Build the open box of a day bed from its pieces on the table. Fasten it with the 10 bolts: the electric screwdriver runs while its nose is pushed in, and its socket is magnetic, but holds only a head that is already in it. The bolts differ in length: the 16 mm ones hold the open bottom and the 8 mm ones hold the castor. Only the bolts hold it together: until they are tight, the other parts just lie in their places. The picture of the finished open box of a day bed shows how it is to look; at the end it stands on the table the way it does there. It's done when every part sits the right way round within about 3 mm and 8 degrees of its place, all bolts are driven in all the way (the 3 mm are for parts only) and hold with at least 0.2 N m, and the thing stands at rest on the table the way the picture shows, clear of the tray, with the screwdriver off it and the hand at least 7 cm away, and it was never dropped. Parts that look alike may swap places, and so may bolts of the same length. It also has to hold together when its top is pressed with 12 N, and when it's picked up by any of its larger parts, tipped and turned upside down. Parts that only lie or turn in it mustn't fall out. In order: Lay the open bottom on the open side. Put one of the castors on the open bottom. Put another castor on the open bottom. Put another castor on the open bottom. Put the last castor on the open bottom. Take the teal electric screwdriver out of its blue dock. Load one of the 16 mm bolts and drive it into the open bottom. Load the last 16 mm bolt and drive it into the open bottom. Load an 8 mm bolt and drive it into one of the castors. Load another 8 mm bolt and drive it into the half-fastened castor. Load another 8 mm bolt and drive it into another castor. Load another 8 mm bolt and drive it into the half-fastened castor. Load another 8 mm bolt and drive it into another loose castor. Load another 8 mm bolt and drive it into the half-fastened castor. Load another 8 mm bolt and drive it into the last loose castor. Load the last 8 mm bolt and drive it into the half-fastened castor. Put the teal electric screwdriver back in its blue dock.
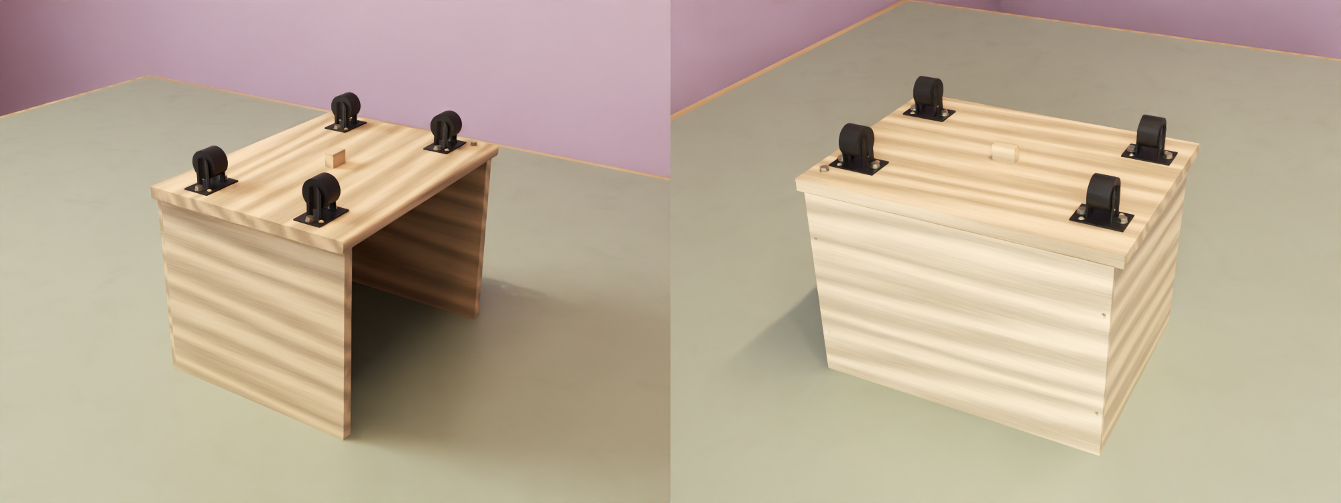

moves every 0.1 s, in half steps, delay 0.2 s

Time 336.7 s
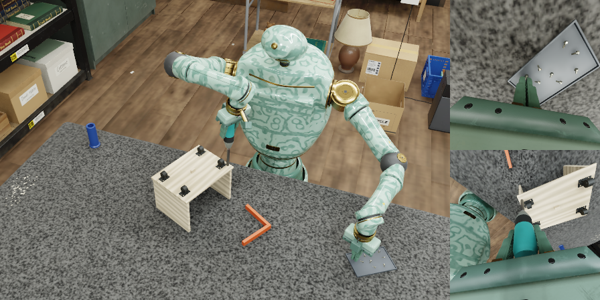C541 R509751558483597519424499435037e464705595 L621831484501600500573500431002e658775546

hold
R500512500
hold
hold
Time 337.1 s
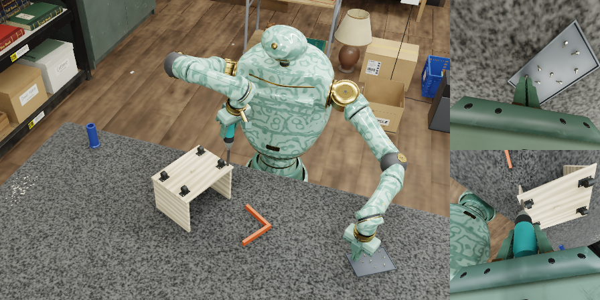C541 R509751558483597519424499435037e464705595 L621831484501600500573500431002e658775545

hold
hold
hold
R498512499
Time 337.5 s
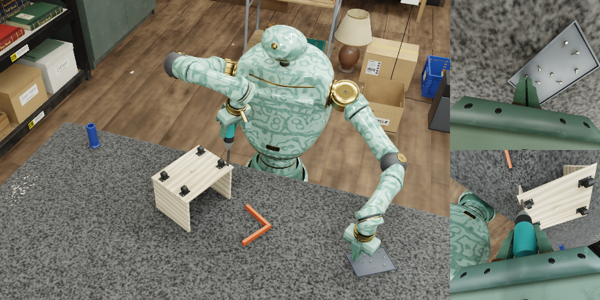C541 R509752558483597519424499435037e464705595 L621831484501600500573500431002e658775546

hold
hold
R500512500
hold
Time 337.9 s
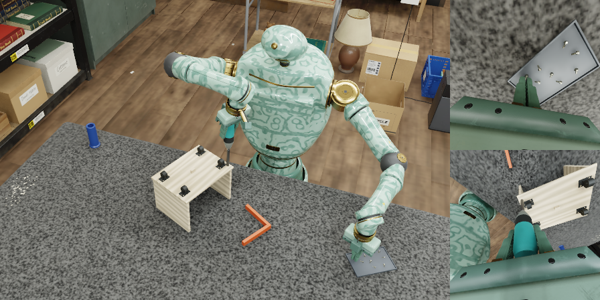C541 R509752558483597519424499435037e464705595 L621831484501600500573500431002e658775546

hold
hold
hold
hold
